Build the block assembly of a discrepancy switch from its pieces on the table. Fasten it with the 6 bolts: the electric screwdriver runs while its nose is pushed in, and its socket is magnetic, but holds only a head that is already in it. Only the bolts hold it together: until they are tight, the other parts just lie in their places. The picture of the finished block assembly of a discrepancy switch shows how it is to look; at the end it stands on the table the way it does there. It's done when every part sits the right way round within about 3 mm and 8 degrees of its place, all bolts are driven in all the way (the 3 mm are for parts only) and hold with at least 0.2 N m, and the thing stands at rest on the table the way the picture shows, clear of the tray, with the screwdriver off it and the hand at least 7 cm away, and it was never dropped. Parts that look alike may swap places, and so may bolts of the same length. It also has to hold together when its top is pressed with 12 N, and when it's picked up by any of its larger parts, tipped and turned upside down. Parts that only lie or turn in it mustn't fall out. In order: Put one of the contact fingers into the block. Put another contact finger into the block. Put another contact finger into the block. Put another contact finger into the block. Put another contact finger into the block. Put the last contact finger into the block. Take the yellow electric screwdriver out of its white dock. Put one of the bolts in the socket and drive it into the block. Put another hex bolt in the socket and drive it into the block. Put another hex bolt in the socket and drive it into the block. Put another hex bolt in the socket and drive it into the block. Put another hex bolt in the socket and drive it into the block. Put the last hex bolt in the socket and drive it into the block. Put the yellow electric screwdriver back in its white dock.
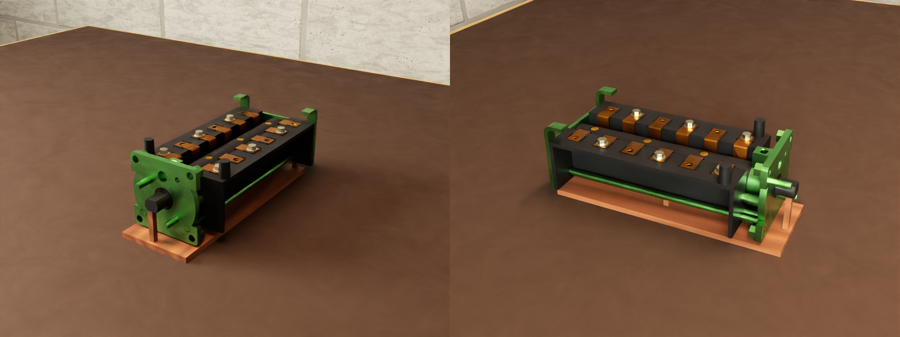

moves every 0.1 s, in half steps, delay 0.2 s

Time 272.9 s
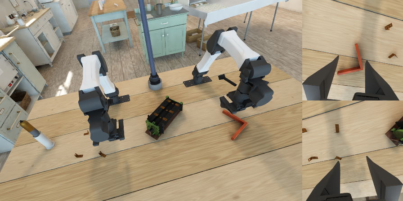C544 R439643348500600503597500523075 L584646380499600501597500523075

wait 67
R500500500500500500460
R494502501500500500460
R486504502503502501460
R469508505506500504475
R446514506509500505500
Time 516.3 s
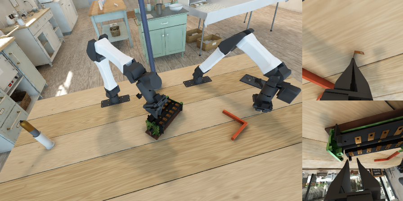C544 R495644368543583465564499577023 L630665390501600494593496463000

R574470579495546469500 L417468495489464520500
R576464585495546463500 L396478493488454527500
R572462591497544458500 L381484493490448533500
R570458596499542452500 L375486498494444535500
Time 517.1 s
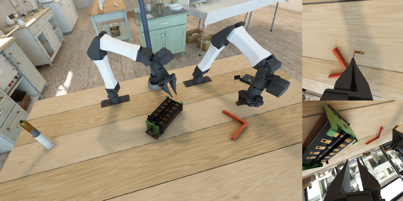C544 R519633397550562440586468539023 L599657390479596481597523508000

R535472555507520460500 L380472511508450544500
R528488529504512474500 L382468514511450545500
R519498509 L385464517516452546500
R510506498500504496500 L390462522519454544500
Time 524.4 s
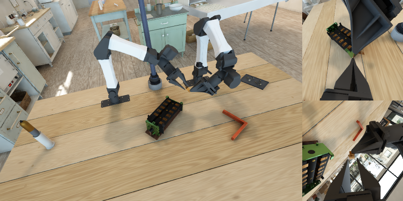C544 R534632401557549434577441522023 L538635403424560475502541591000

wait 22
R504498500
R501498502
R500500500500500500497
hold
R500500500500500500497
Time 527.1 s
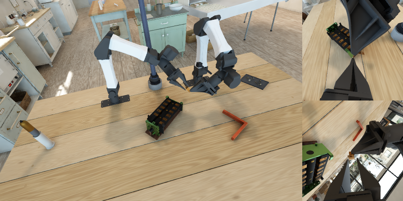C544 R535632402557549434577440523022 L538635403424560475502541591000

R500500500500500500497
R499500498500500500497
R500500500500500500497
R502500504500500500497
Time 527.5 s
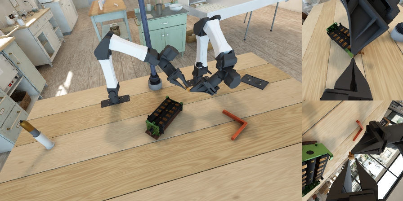C544 R534632401557549434577440522016 L538635403424560475502541591000

R500500500500500500497
hold
R500500500500500500497
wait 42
L498498501500500500509
L499498498
L501500497
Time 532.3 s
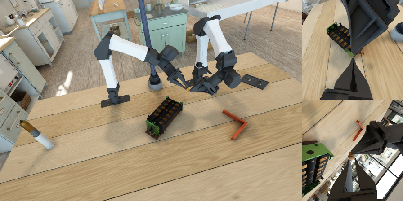C544 R534632401557549434577441523013 L538635404424560475502541591004

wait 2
L500498500
L506496499
L512492502500500500500
L520486502
R498500496501500502500 L529480502499498498500
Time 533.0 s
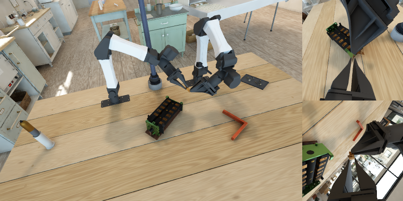C544 R534632401557549434577441523013 L539635404424560475502541591008

R493502488499496507500 L528478503
R485506476498492516500 L523484503
R471510458495486528500
R454514439493478540500
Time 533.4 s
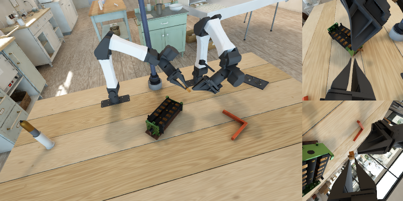C544 R534633400556551435579443524013 L543632404424560474502541591008

R436518428494472546500 L504498498
R423518422496466552500
R412516423499462553500
R404512426502456549500 L502500499
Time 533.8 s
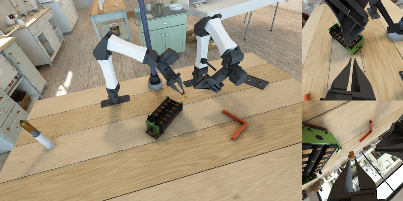C544 R525637390551562440586464536013 L544631404424560474502541591008

R396506432505454546500
R392502438508452542500
R391498445509450535500
R395496454510452528500
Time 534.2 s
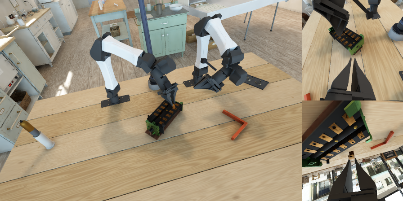C544 R509640378543577453581490557013 L544631404424560474502541591008

R410500465511458519500
R432510475510468513500
R456512484507478506500
R478510490
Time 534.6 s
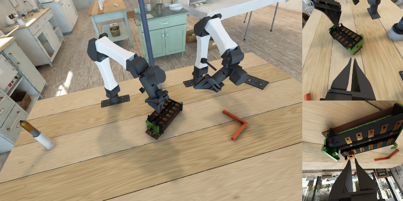C544 R492641371539587470564498577013 L544631404424560474502541591008

R489508496500496500500
hold
hold
hold
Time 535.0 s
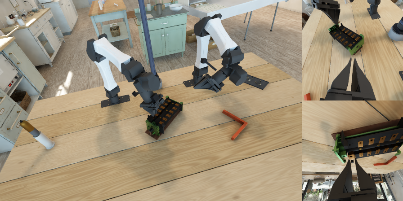C544 R488643369539588474559498581013 L544631404424560474502541591008

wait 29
R500502500500500500500
R500506500
R499514498501502502500
R499522498
R499528498
R500532500
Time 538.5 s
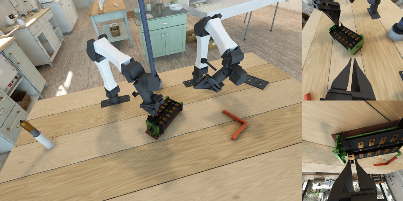C544 R488644369539588474559498581013 L544631404424560474502541591008

R498530501
R496528500
R496524500
R499520503
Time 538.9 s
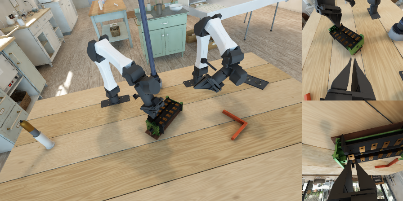C544 R488649369539589474559498580013 L544631404424560474502541591008

R499514503
R497510499
hold
hold
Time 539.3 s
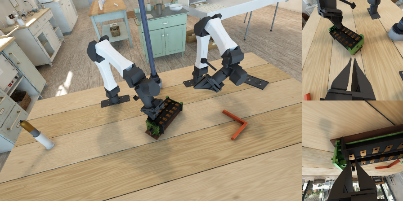C544 R488651369539588474559498580013 L544631404424560474502541591008

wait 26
R497506499
hold
hold
R501504502501500502509
hold
hold
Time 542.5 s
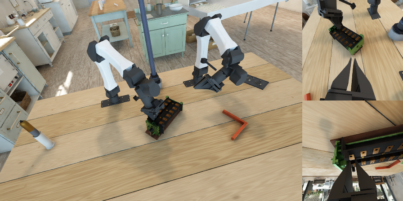C544 R488651369539588474559498581018 L544631404424560474502541591008

R499502498500500500500
hold
hold
R500500500
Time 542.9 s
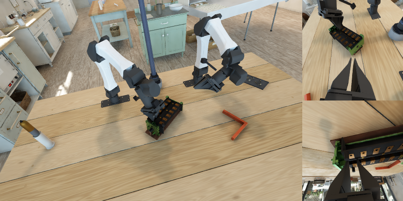C544 R488651369539588474559498580022 L544631404424560474502541591008

R500494500499500498500
R500490500
R498484501497500497500
R495476504
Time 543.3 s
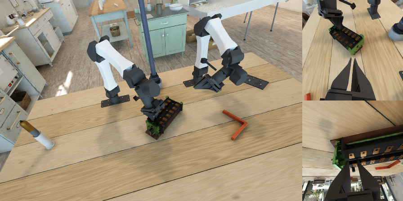C544 R488651369539588474559497580022 L544631404424560474502541591008

R490464507
R483458507
R488462507500500500500
R491470504
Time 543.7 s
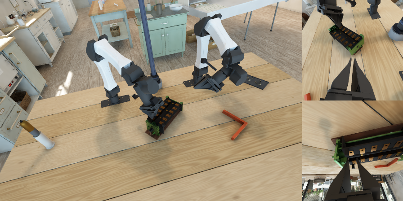C544 R486646370540588473559498580022 L544631404424560474502541591008

hold
hold
hold
hold
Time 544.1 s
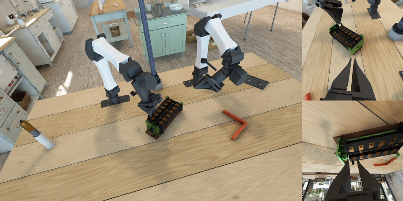C544 R485644371539588473560498580022 L544631404424560474502541591008

hold
hold
hold
hold
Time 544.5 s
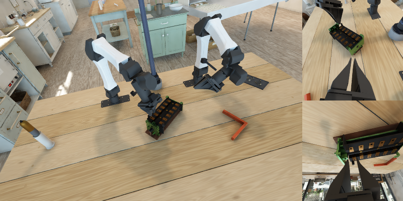C544 R485644371539588473560498580022 L544631404424560474502541591008

hold
hold
hold
hold
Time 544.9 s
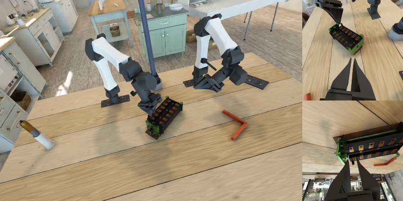C544 R485644371539588473560498580022 L544631404424560474502541591008

hold
hold
hold
hold
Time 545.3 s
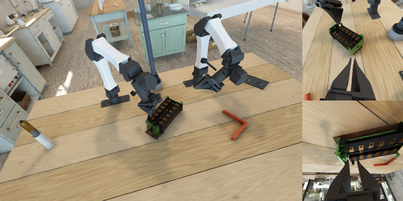C544 R485644371539588473560498580022 L544631404424560474502541591008

hold
hold
hold
hold
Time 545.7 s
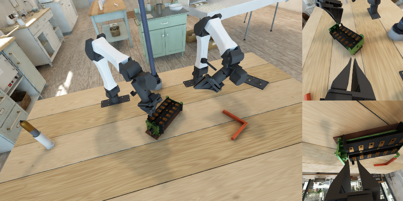C544 R485644371539588473560498580022 L544631404424560474502541591008

hold
hold
hold
hold
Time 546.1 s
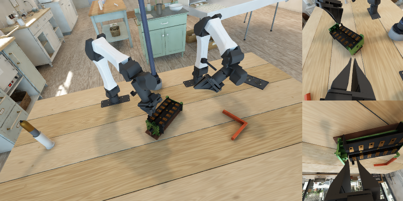C544 R485644371539588473560498580022 L544631404424560474502541591008

hold
hold
hold
hold
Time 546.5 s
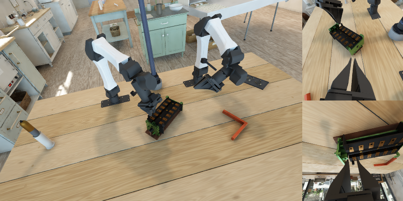C544 R485644371539588473560498580022 L544631404424560474502541591008

hold
hold
hold
hold
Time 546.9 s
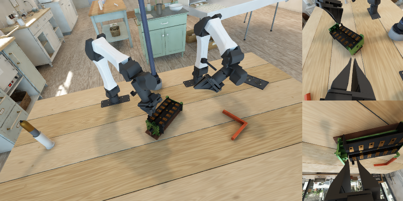C544 R485644371539588473560498580022 L544631404424560474502541591008

hold
hold
hold
hold
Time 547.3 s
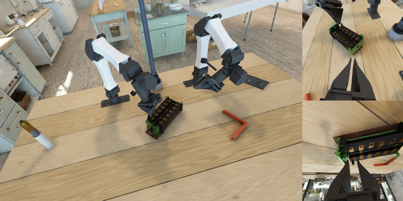C544 R485644371539588473560498580022 L544631404424560474502541591008

hold
hold
hold
hold
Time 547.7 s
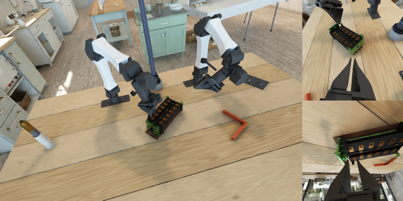C544 R485644371539588473560498580022 L544631404424560474502541591008

hold
hold
hold
hold
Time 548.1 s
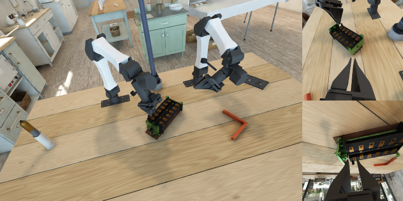C544 R485644371539588473560498580022 L544631404424560474502541591008

hold
hold
hold
hold
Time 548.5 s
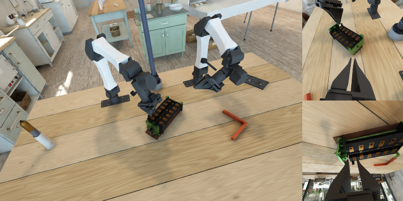C544 R485644371539588473560498580022 L544631404424560474502541591008

hold
hold
hold
hold
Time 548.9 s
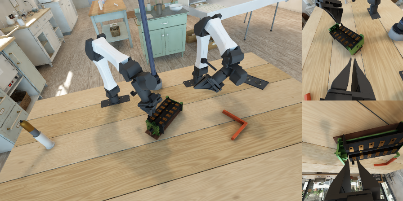C544 R485644371539588473560498580022 L544631404424560474502541591008

hold
hold
hold
hold
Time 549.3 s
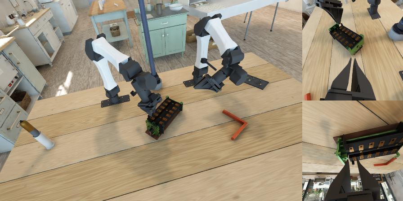C544 R485644371539588473560498580022 L544631404424560474502541591008

hold
hold
hold
hold
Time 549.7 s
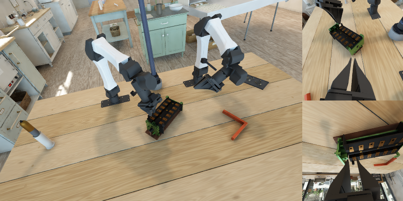C544 R485644371539588473560498580022 L544631404424560474502541591008

hold
hold
hold
hold
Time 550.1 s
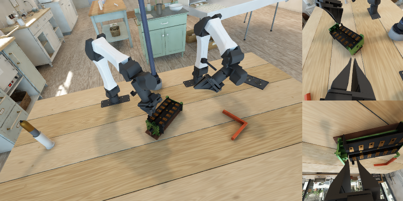C544 R485644371539588473560498580022 L544631404424560474502541591008

hold
hold
hold
hold
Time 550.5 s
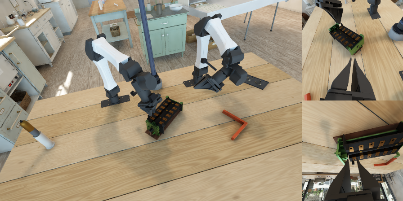C544 R485644371539588473560498580022 L544631404424560474502541591008

hold
hold
hold
hold
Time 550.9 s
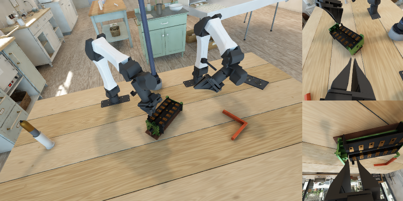C544 R485643371539588473560498580022 L544631404424560474502541591008

hold
hold
hold
hold
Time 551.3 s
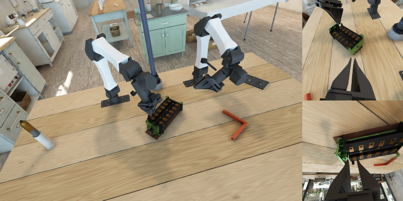C544 R485643371539588473560498580022 L544631404424560474502541591008

hold
hold
hold
hold
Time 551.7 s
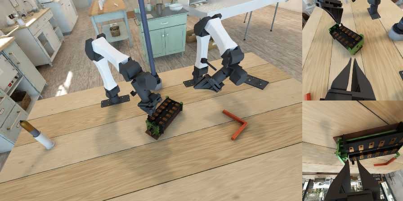C544 R485643371539588473560498580022 L544631404424560474502541591008

R500494500499500498534 L502500499502500499508
R497492499 L504502498501500497500
R495490493499502498500 L510502493498498496500
R488476488497504497500 L526508484494498492500
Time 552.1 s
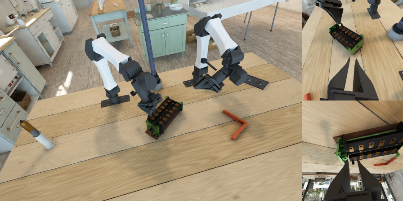C544 R485643371540588473560498580048 L544631404425560474502541591016

R480454478493510494500 L552514473490496482500
R468428471489516490500 L581522467486492473500
R454408464485520487500 L607528464485490465500
R440398463483524486500 L622532471488490462500
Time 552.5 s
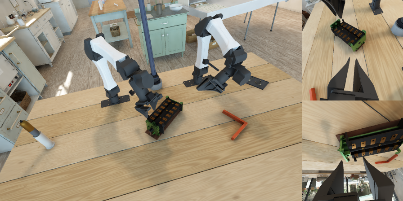C544 R482637368540586469563498577056 L552633401430565470503545589016

R428394464481528486500 L631532480489490459500
R420398472481528486500 L632530488491490460500
R413402477482530488500 L635528496494490461500
R408406483482530488500 L635528504498492461500
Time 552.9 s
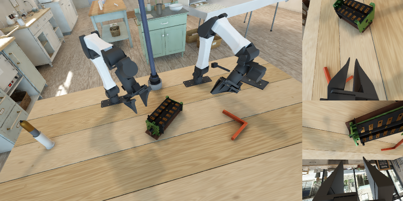C544 R471620362541578454574500567056 L573638396449576460509551586016

R406410489483532490500 L635526513501492462500
R401416493481534491500 L632526523504492463500
R396420497481536491500 L631524530506492465500
R392424501482538493500 L628522538508494468500
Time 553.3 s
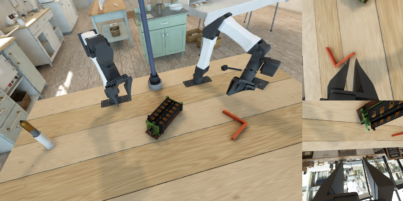C544 R455605359536570438585502552056 L595643398469585458516548586016

R388428503484540494500 L628520544511494469500
R386434504485542496500 L625518552511494469500
R382442504488546497500 L624516559513494470500
R379454503490548498500 L620514570514492472500
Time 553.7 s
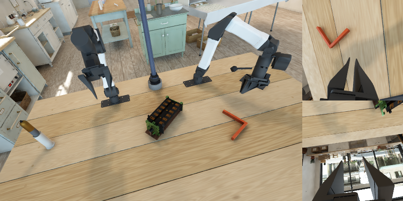C544 R437593358522562425595503530056 L617646404488591461521541589016

R379466498493550499500 L617514578517492473500
R379480492497550499500 L607514586518494477500
R377490488499548498500 L603512591521494478500
R375504483504548498500 L596510596522494480500
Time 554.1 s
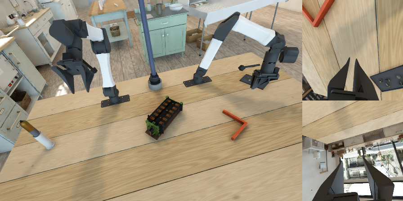C544 R416587358498558419600504500056 L637649417504595469523529593016

R374516481506546498500 L590508602522494480500
R376528480509542496500 L584508607523494483500
R376538482511540495500 L580508613523492483500
R380550485513538494500 L573508608522492486500
